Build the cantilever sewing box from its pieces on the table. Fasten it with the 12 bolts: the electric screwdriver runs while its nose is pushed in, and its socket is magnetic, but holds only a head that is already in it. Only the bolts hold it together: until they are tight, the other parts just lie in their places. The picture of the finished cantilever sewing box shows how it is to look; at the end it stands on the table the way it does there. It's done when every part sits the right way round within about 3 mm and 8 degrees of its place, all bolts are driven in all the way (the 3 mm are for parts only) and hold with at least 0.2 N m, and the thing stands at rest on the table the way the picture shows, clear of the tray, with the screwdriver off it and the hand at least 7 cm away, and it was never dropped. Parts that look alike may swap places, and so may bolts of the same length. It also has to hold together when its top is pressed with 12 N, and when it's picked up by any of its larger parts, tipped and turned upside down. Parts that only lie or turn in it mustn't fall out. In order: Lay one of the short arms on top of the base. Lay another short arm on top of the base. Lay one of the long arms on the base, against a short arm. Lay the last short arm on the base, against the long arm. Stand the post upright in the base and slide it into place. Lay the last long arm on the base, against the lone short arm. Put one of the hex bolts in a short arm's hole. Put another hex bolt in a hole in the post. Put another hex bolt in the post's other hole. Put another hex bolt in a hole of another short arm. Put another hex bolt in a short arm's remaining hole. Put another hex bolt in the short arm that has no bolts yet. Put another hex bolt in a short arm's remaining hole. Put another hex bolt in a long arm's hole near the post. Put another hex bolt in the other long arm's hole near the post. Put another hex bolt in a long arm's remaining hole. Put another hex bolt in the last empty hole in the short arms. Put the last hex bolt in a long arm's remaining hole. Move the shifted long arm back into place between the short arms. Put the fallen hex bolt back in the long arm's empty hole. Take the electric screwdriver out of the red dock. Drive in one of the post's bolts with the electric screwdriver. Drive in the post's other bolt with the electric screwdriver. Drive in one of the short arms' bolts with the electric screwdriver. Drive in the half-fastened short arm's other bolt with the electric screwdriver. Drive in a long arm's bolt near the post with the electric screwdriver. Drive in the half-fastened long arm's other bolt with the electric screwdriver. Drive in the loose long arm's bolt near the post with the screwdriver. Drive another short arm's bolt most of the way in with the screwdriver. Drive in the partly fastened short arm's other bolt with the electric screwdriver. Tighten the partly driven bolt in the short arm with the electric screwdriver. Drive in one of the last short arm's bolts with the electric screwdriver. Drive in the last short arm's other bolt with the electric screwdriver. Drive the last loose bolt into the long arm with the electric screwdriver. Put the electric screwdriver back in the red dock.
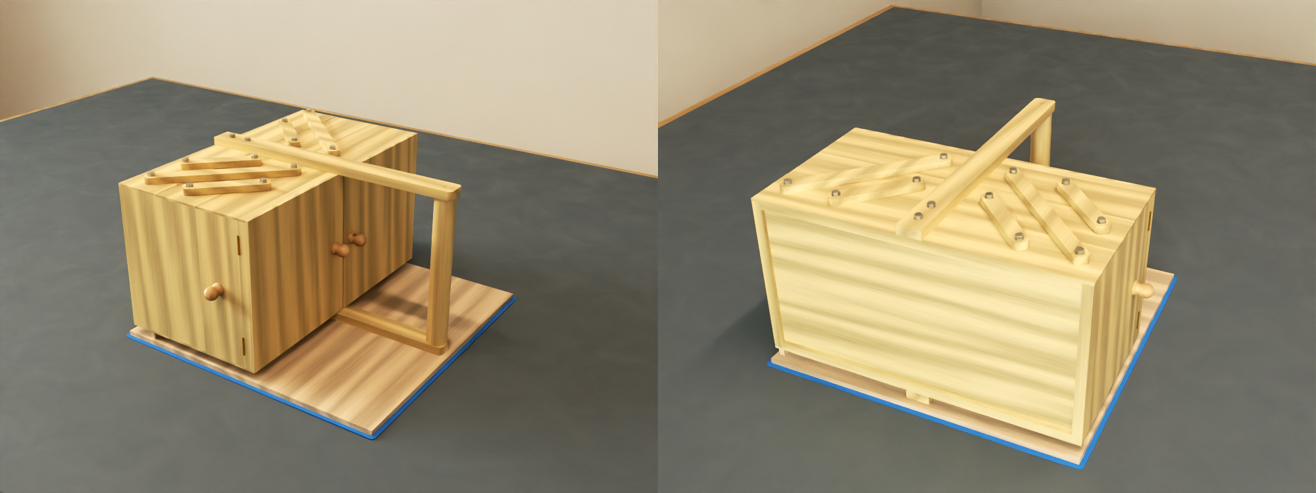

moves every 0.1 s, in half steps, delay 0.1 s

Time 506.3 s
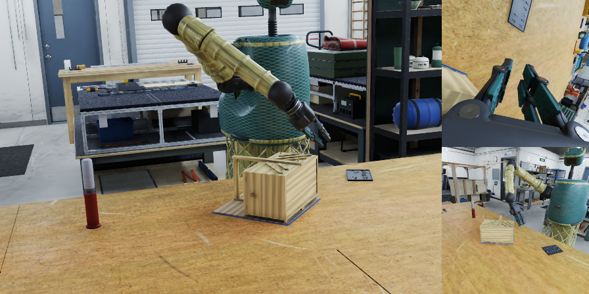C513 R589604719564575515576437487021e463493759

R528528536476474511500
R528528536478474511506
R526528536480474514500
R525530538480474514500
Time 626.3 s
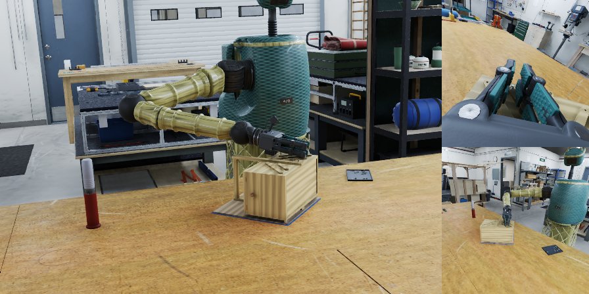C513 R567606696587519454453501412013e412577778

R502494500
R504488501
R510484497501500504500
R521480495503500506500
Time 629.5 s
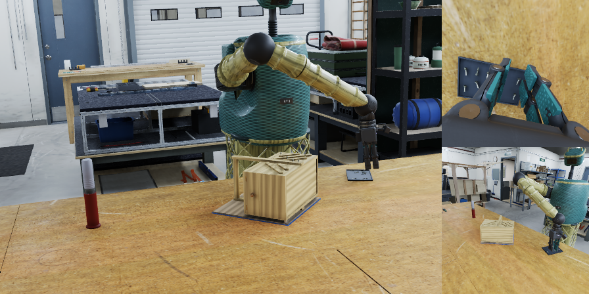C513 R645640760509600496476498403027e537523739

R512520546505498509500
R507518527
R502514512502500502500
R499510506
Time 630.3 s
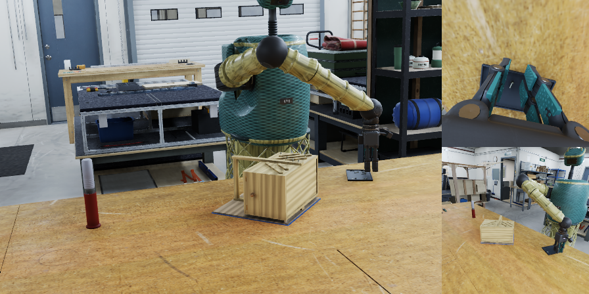C513 R647645771502600500478500403027e547526741

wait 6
Re519470513
Re535440529
Re541428538
Re543434540
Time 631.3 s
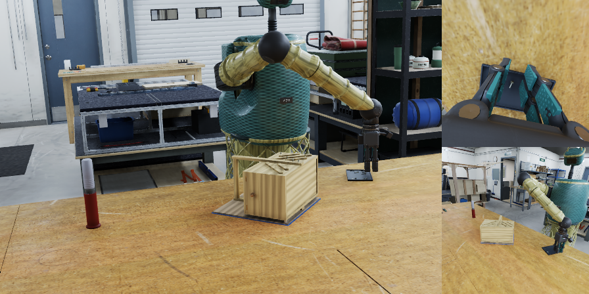C513 R647645771502600500478500403027e551520743

Re543436542
Re543442544
Re542446546
Re544450548
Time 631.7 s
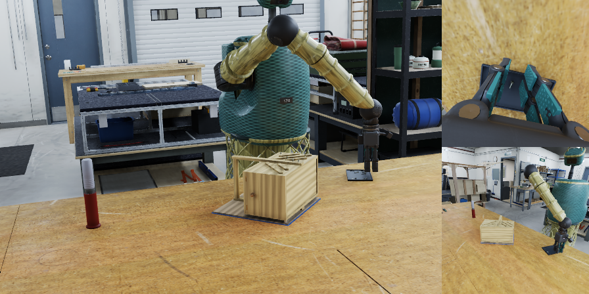C513 R647646771502600500478500403027e560506752

Re542454548
Re531468536
hold
hold
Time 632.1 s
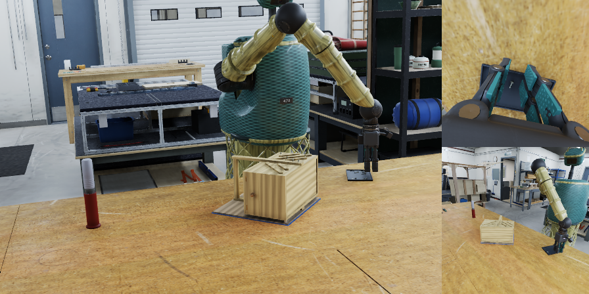C513 R647645771502600500478500403027e568497762

hold
hold
hold
hold
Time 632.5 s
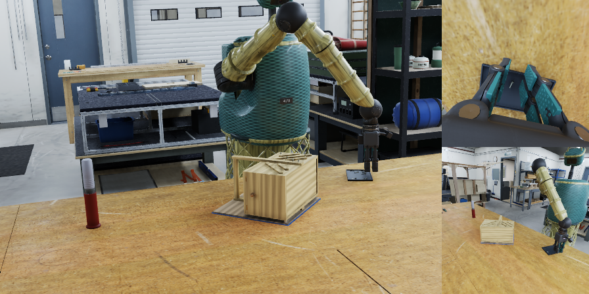C513 R647645771502600500478500403027e568496762

hold
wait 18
R500500500500500500494
R500502500500498500500e495510491
R500506500500496500484e490518483
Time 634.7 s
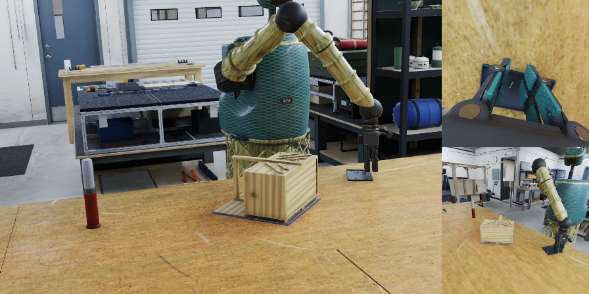C513 R647646771502600500478500402021e568497762

R498510500500494500500e488524480
R500510500500494500500e488524480
R502510500e490524483
R502510500500498500500
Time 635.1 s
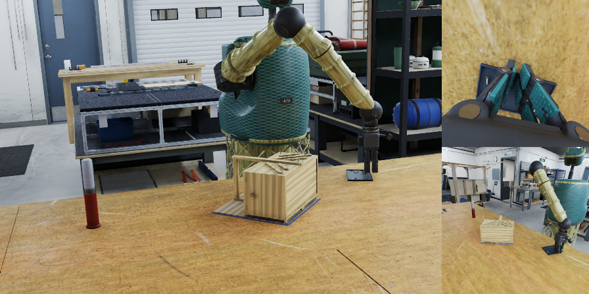C513 R647647771502600500482500402011e566501758

R502510502e499516492
R500508500
R498506500
R498506502
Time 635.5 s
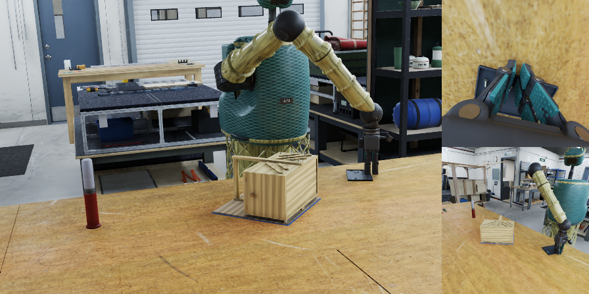C513 R647649771502600500482500402011e565504756

R500506502
R500504500
R500500500
hold
hold
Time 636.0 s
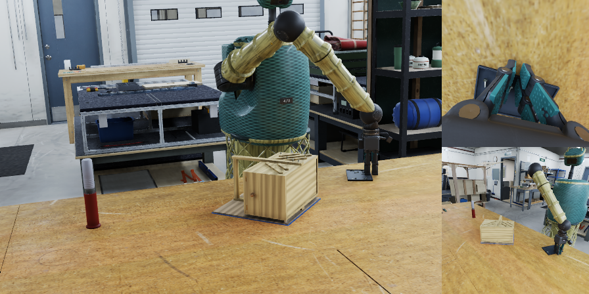C513 R647650771502600500482500402011e565504756

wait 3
R500500500500500500495
R500500500500500500495
R500500500500500500491
hold
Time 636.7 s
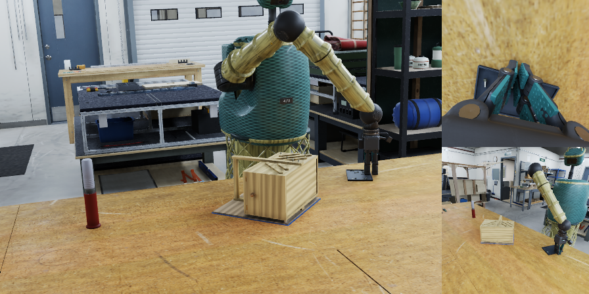C513 R647650771502600500482500402006e565504756

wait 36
R500498500
R498492502
R494484497
R489476490499500496500
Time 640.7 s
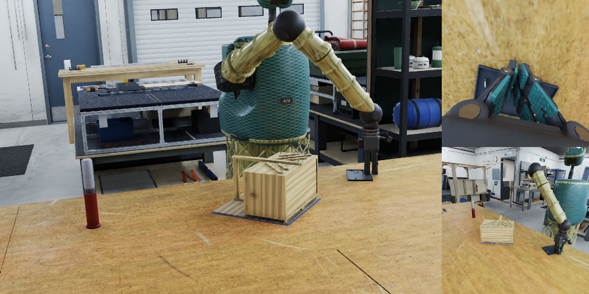C513 R647649771502600500482500402006e565504756

R481466479497500492500
R471456472495500489500
R459452462496500485500
R448450453494500481500
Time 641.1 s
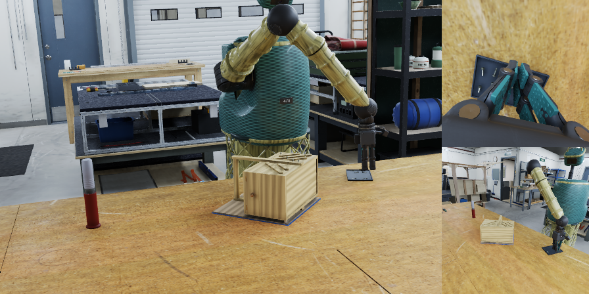C513 R643643767507600498482499402006e558497756

R439452445493502477500
R433456445493502477500e405450504
R433458445493500477500
R431456442491500477500e402458509
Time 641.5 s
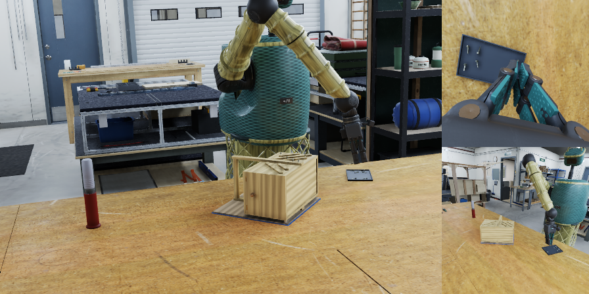C513 R630632756523597493481497402006e538486757

R433454441491500477500
R435456443493502477500
R433458441493502477500e385488503
R431456438491500477500
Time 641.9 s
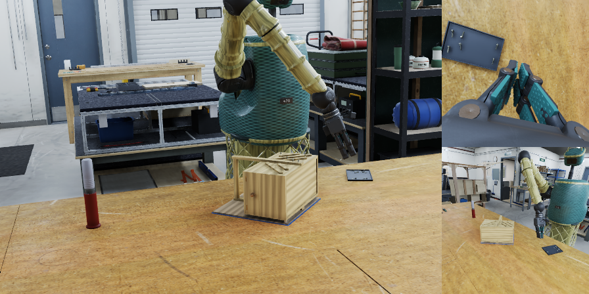C513 R616623744540591487480495402006e517478759

R431456440491500477500
R433456445493502477500
R434456447493502475500
R433456445491500475500
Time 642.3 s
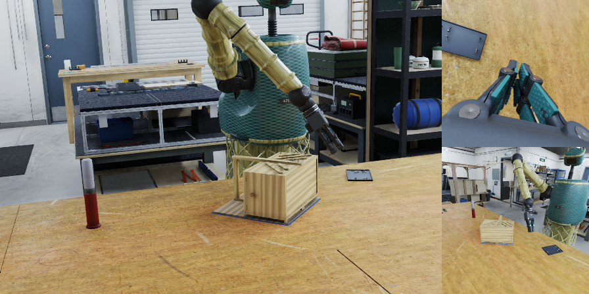C513 R601613731555582482478493403006e487481759

R429458442491500475500
R431456440493502475500
R435458439493502475500
R436464435491500475500
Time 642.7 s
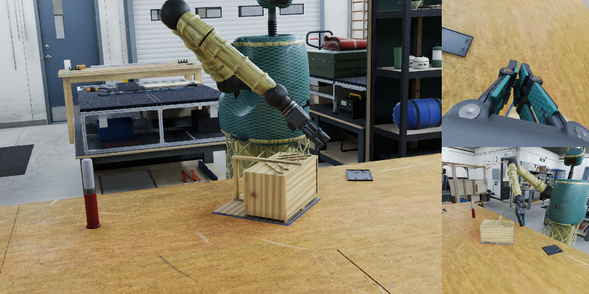C513 R586604719569569477476492403006e459489764

R430474432491500475500
R424484431492502473500e416554523
R422488435492502473500
R422490437490500472500
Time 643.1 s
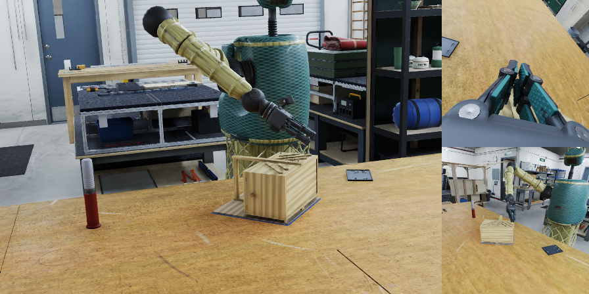C513 R571598705581553473474490404006e441496770

R424492437490500472500e429572517
R425498440492502473500
R432502447493502475500
R445504454493500477500
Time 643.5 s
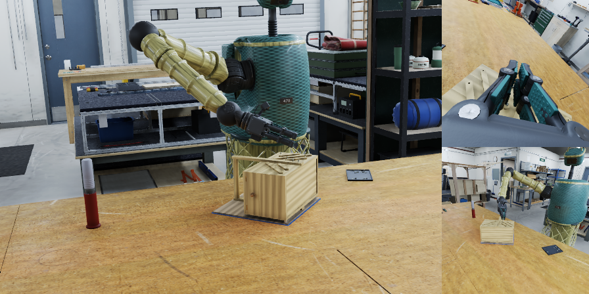C513 R555596691589534470472489405006e427509773

R463504463494500483500
R473508474495500489500
R484508486499502494500
R495506495
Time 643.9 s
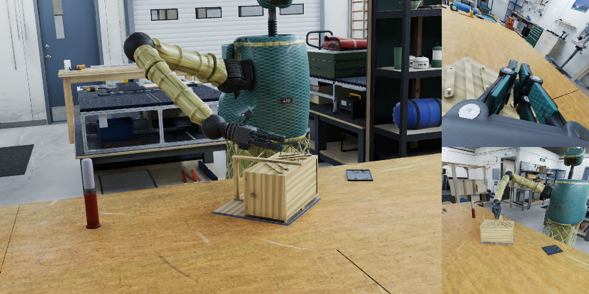C513 R545598683593521469471489405006e423518773

R502504500
hold
hold
hold
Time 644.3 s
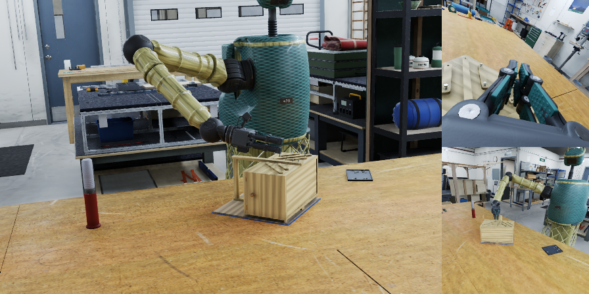C513 R544599682593520469470490405006e422520773

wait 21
R500500500
R499502496
R497506492
R498508488
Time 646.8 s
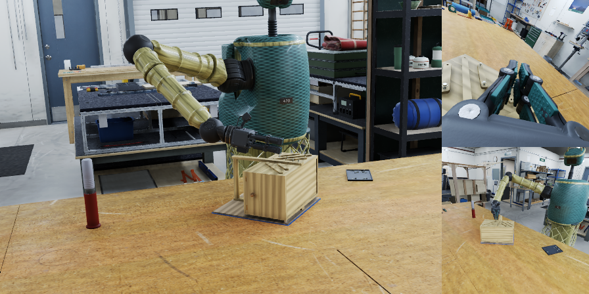C513 R544599682593520469470490405006e423520773

R498510488
R499512490
R501512494
R500508498
